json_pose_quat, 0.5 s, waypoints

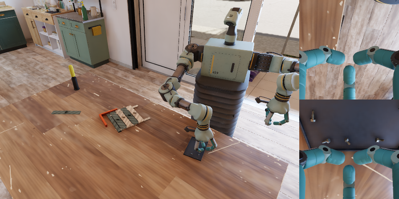R 538 21 26, 1 17 -99, -84 53 9, 15, tips 0 -16 132, 13 8 132, -14 8 132. L 369 296 173, 0 -1 -100, -88 -47 0, 15, tips 0 15 132, 13 -8 133, -14 -8 133. Base. Camera 1307 92 844, -74 -38 -56, -44 90 -3
{"right": {"position": [0.538, 0.021, 0.026], "rotation": [0.043, -0.478, 0.874, 0.073], "gripper": 0.015, "thumb": [0.000, -0.016, 0.132], "index": [0.013, 0.008, 0.132], "middle": [-0.014, 0.008, 0.132]}, "left": {"position": [0.369, 0.296, 0.173], "rotation": [0.001, 0.857, -0.516, 0.003], "gripper": 0.015, "thumb": [0.000, 0.015, 0.132], "index": [0.013, -0.008, 0.133], "middle": [-0.014, -0.008, 0.133]}, "base": [0.000, 0.000, 0.000]}

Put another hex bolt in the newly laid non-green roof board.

{"right": {"position": [0.576, -0.011, 0.039], "rotation": [0.034, -0.238, 0.970, 0.038], "middle": [-0.014, 0.008, 0.133]}}
